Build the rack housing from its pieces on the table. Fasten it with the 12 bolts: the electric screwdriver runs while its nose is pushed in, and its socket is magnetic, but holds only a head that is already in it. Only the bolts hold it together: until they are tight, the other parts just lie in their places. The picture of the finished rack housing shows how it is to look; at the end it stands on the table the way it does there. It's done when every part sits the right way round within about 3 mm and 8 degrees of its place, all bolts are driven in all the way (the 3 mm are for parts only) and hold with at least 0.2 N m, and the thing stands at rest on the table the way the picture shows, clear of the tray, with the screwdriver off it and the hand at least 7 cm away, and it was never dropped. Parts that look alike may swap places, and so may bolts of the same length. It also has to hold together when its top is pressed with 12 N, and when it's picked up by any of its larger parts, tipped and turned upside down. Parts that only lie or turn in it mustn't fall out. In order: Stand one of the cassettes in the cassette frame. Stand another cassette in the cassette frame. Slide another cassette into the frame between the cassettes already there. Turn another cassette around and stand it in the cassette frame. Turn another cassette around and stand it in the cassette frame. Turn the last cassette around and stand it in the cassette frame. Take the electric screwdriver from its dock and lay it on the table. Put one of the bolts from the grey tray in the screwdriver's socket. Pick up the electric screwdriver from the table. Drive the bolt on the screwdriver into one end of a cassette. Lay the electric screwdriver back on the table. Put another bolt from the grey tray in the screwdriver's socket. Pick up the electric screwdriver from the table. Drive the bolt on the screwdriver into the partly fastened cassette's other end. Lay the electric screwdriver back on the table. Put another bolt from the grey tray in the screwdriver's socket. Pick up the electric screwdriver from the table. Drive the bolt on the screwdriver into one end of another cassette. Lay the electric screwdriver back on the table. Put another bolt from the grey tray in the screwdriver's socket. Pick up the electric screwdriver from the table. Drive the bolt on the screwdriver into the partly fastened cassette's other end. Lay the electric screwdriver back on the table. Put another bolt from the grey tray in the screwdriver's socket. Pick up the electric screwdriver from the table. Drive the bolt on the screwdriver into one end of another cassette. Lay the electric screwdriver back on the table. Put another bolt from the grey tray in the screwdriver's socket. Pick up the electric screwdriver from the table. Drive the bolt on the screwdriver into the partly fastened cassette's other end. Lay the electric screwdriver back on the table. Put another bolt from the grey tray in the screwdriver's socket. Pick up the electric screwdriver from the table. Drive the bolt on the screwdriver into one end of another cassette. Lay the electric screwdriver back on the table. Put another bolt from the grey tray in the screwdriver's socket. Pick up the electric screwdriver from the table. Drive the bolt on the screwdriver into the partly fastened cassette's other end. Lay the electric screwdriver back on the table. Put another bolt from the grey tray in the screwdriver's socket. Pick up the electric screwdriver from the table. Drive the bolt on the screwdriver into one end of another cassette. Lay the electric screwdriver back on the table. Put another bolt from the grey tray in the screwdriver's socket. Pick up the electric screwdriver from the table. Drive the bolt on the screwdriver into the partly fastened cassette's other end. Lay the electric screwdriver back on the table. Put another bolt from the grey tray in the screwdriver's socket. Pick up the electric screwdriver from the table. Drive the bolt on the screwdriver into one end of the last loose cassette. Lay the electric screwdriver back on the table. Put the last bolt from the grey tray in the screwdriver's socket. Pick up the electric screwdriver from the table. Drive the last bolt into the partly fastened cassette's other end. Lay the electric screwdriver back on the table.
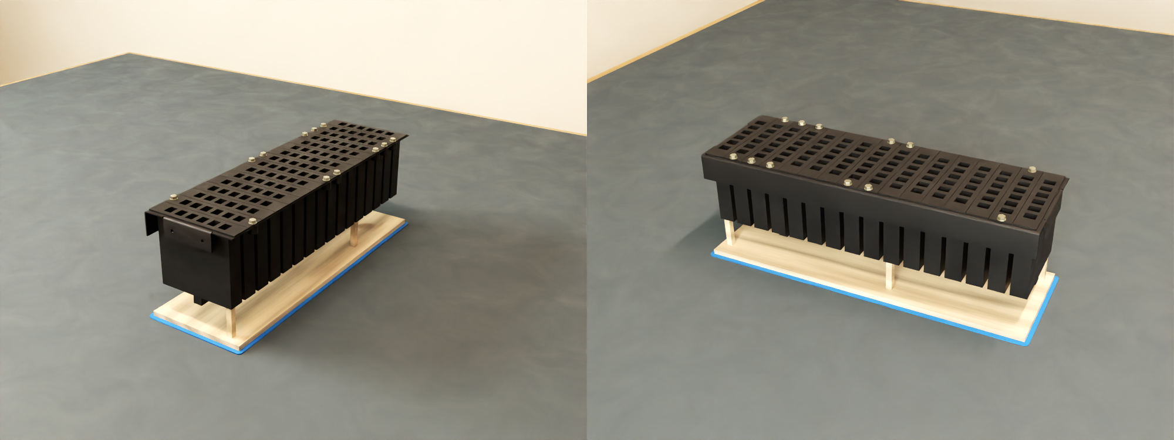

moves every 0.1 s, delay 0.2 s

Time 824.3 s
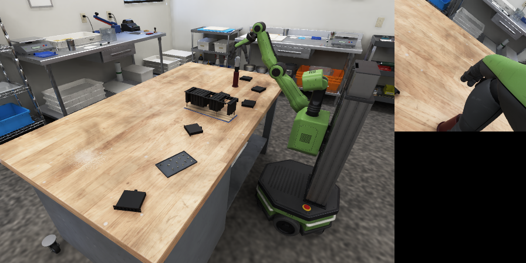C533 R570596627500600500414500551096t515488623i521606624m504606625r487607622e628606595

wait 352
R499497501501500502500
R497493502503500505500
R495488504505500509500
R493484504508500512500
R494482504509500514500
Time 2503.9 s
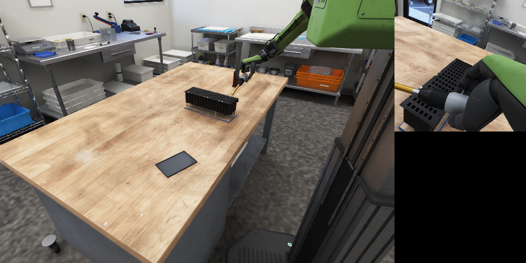C533 R561597536472593477411483541028t515526624i524570625m507568625r490543556e613510489

hold
hold
hold
hold
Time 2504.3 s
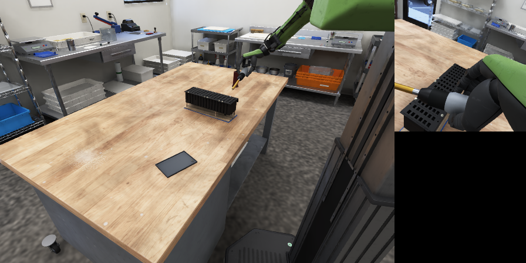C533 R561591536472593478411483542028t515526624i524570625m507568625r490543556e614504488

hold
Rt502521494
R500498499501498500500
R500496499504494501500i499490498
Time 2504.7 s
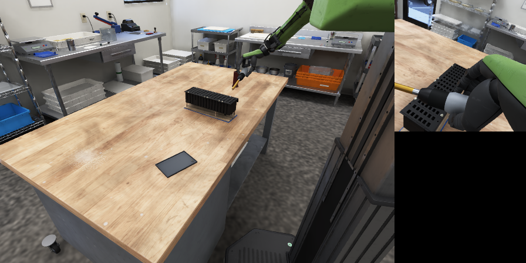C533 R561592536472593478411483542028t515526624i524570625m507568625r490543556e613504488

R501495497507489502500
R503495494510484503500
R503495492512481504500
R503494492513480504500
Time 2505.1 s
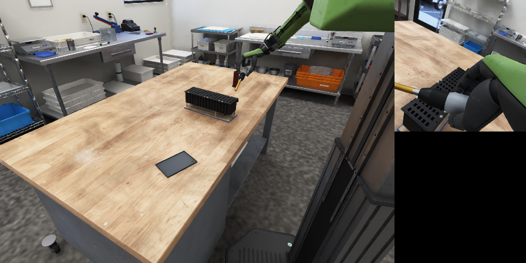C533 R561590536473594482407479529028t515526624i524570625m507568625r490543556e613504489

R501494493514480505500
R499494495515481506500
R498494496515482507500
R498493497515482507500
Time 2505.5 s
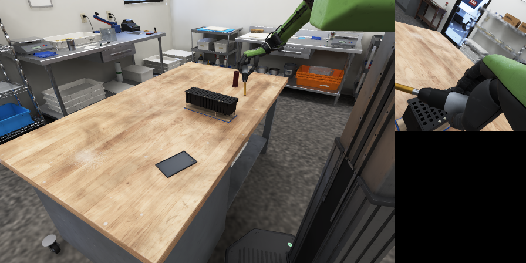C533 R562589533470595493405470495028t515526624i524570625m507568625r490543556e613504489

R497493498516483507500
R495493498517484508500
R494493499517484508500
R493493500517485508500
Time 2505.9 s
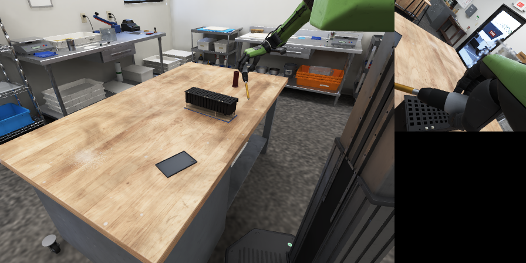C533 R560586533460591508414465463028t515526624i524570625m507568625r490543556e613504489

R492492501518486508500
R492492501518486509500
R492492502518487509500
R492492501519487509500
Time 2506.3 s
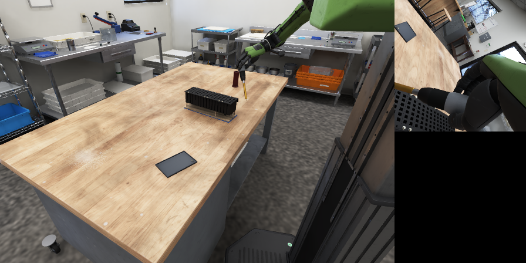C533 R557583534446582521429469437028t515526624i524570625m507568625r490543556e612504489

R491493501519487509500
R490494500520488509500
R491495499519490509500
R494497498517492508500
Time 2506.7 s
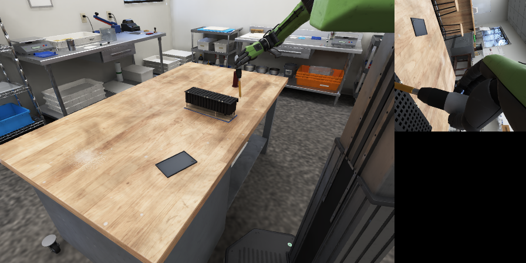C533 R552580535431566530447482417028t515526624i524570625m507568625r490543556e611505489

R496500497514493507500
R497500497510495505500
R499500498506497503500
hold
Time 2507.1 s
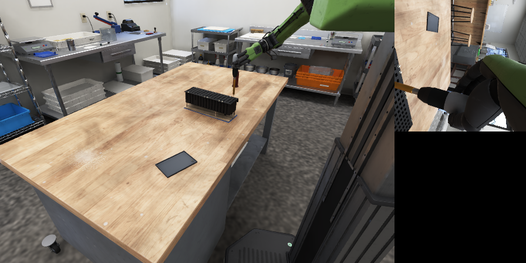C533 R549578534421550535458498409028t516526624i524570626m507568625r490543556e611506488

Ri498489498
hold
hold
Rt501520494i499488497
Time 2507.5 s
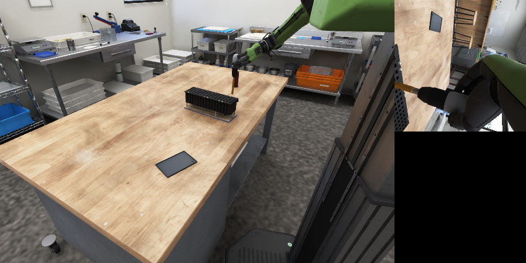C533 R549578534419547536460500408028t516527624i524570626m507568625r490543556e612507488

hold
hold
hold
Ri498489497
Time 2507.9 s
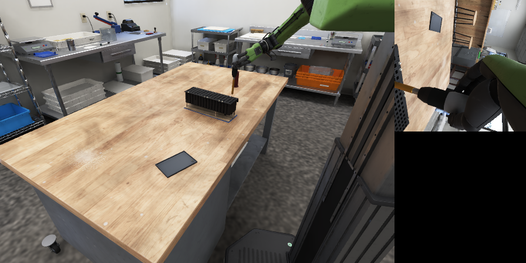C533 R549578534419547536460500408028t516527624i524570626m507568625r490543556e612507488

hold
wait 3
Rt500520493
hold
Rt500520494
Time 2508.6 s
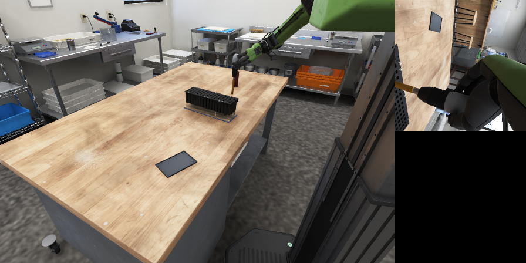C533 R549578534419547536460500408028t516527624i523570626m507568625r490543556e612507488

R500500499
R502502499501500499500
R503503499501501498500
R501503499
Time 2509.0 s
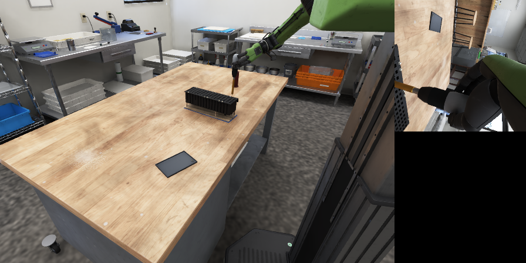C533 R549578534419547536460500408028t516527624i523570626m507568625r490543556e612507488

hold
Rt500520494
hold
hold
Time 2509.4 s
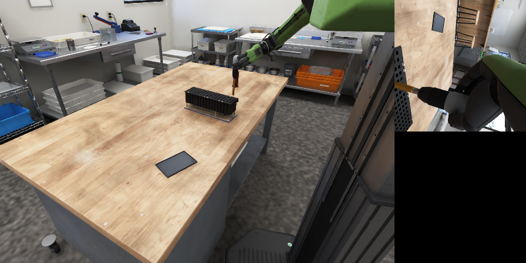C533 R550580534421548537459502409028t516527624i523570626m507568625r490543556e612507488

hold
hold
Rt499520494
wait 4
R501500500
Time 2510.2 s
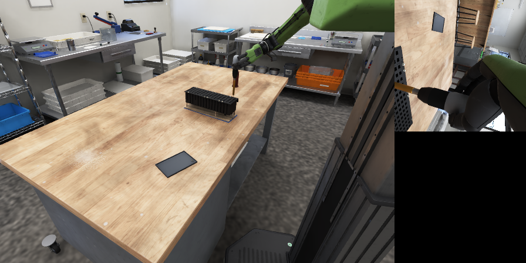C533 R550580534421548537459502409028t515527624i523570626m507568625r490543556e612507488

R501501500500501500500
R501503499
R500503499500502500500
R500503499
hold
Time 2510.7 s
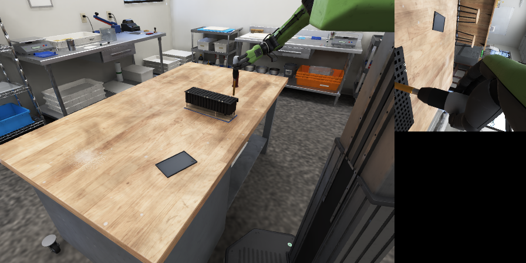C533 R550581534421548538458502409028t515527624i523570626m507568625r490543556e612507488

hold
Rt501520494
hold
hold
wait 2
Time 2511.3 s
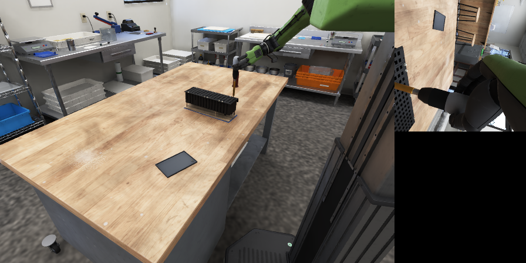C533 R550581534421548538457501410028t514527624i523570625m506568625r490543556e612508487

R500500500
R500497500500499500500
R500496499500498500500
R499496499
R499497499500499500500
hold
R500499499t502520494
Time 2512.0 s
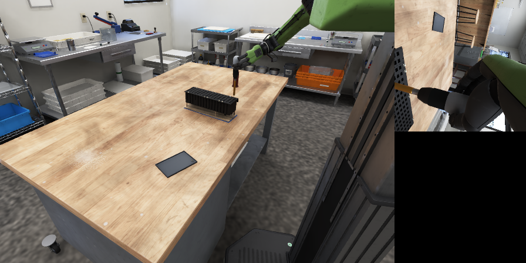C533 R550580534421548537458501409028t514527624i523570625m506568625r490543556e612507488

hold
hold
hold
hold
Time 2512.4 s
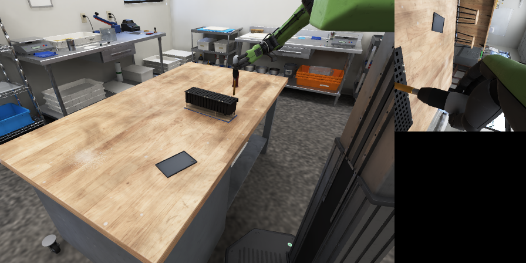C533 R550580534421548537459501409028t515527624i523570625m506568625r490543556e612507488

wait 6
R499500499
R497500499
hold
hold
hold
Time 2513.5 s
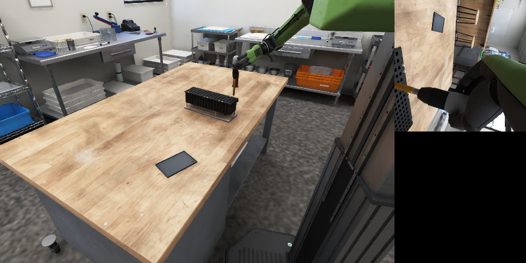C533 R549580533421548537459501409028t515527624i523570625m507568625r490543556e612507488

hold
R500500499500500500500
hold
hold
R500499500
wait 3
R500500500
R500502499500501500500
R500504499500502500500
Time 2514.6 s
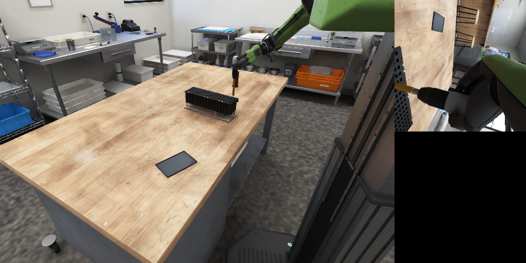C533 R549580533421548537459501409028t515527624i523570625m507568625r490543556e612507488

R500503499
hold
hold
Ri499490498
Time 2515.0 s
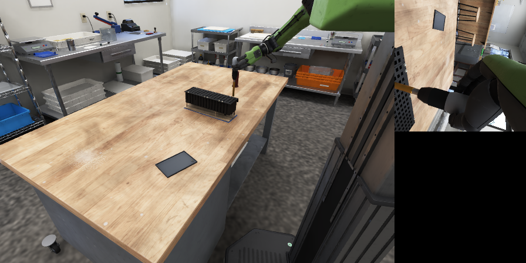C533 R549582533421548538457501410028t515527624i523570626m507568625r490543556e613508487

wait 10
R501499500500501501500t503530489i499484496m499487495
R503499502499501502500t503533487i498482495m499485494
R504500501499502502500t503534486i498481495m499483494
R502501500t503534486
R501501500i498481494
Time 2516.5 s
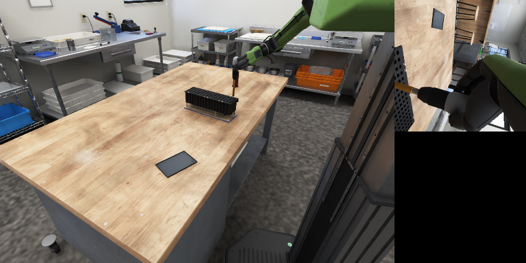C533 R550582534421547539456500410027t515527624i524570626m506568625r490543556e612509487

R500501500500501500500
R500502499
R500503500500501500500
R500504500t504535485m500484493
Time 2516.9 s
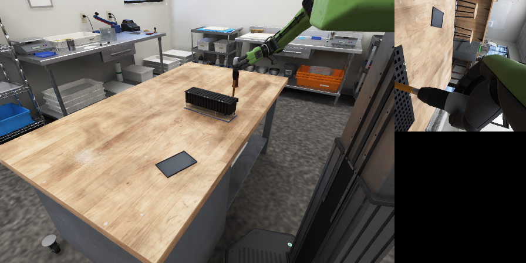C533 R550582534421547540454499411026t514527624i524569626m506567626r490543556e613510486

R500503501500501499500
R500503500
R500503500500501500500
hold
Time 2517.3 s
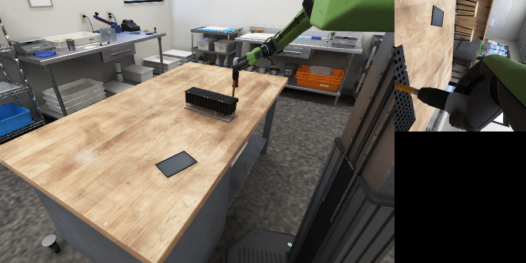C533 R550583534422547541453499412026t514527624i524569626m507567625r490543555e613510486

R501503500
Rt505535485
hold
R500503501500501499500
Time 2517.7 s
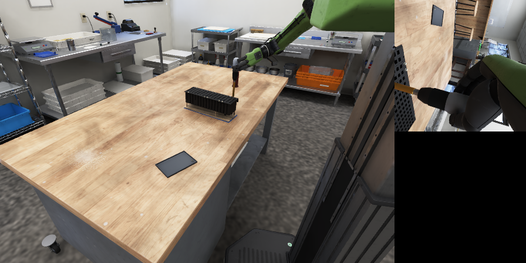C533 R550583534422546541453499412026t514527624i524569625m507567625r490543556e613511486

hold
hold
R501503500
hold
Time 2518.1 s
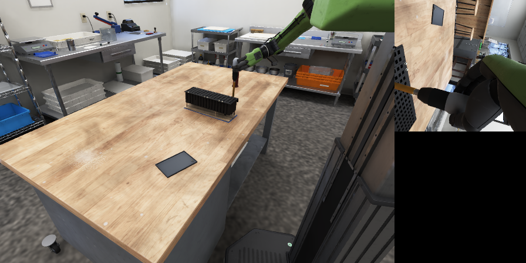C533 R550583534422547542453499412026t514527624i524569625m507567625r490543556e613511486

R501504500
Rt506535485
R501503501
R501503501500501500500
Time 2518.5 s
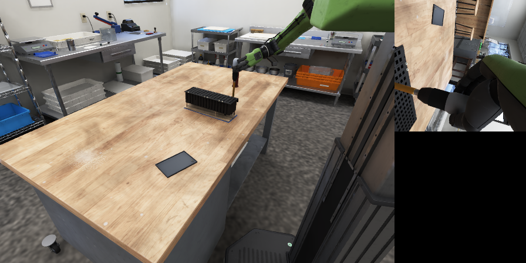C533 R550584534422547542452499412026t514527624i524569625m507567625r490543556e613511485

hold
hold
R500503500500501499500
R500504500
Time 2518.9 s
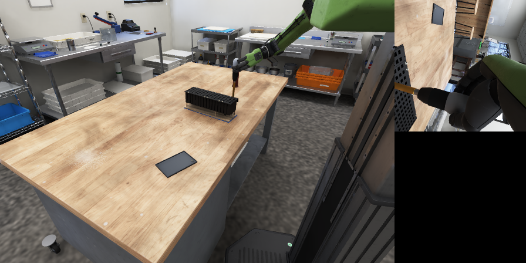C533 R550584534422546542452499412026t514527624i524569625m507567625r490543556e613512485

hold
hold
hold
R501504501
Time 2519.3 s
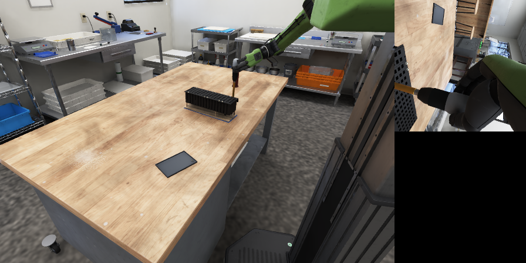C533 R550584534422546543452499412026t514527624i524569625m507567625r490543556e613512485

hold
Rt507535485
R501504501500501499500
hold
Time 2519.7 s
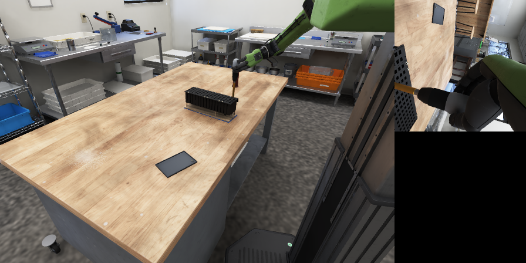C533 R550584534422546543451499413026t514527624i524569625m507567625r490543556e613512485

hold
hold
Ri498485496m499486495
Rm499487496
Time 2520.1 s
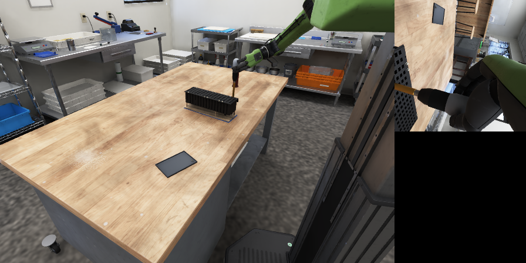C533 R550584533422547543451499413027t512525624i524567624m507566624r490543556e613512485

Ri498484496
Rt508537484i498483495m499486494
hold
Rt508536485
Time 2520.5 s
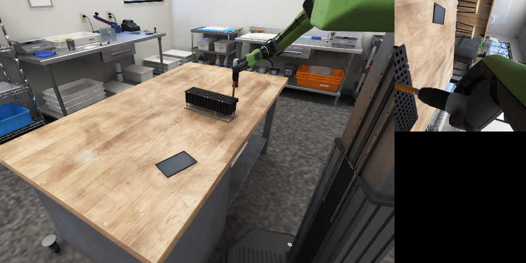C533 R550584534423547543451500413026t514526624i523568625m506567625r489543556e613512485

R501503500
Ri498482495
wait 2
R501501500499500500500
R501499500499499500500
R500498501
R500497500500498500500
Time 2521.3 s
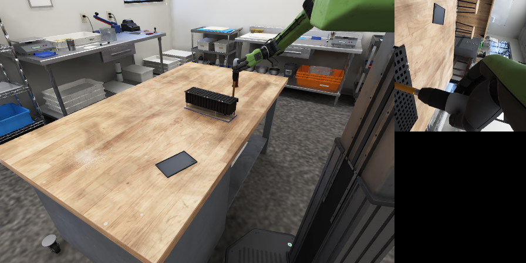C533 R550584534422547543452499413026t514526624i523568625m506567625r489543556e613512485

R501497499
R501497499
R501496500499499500500
R500494499499498500500
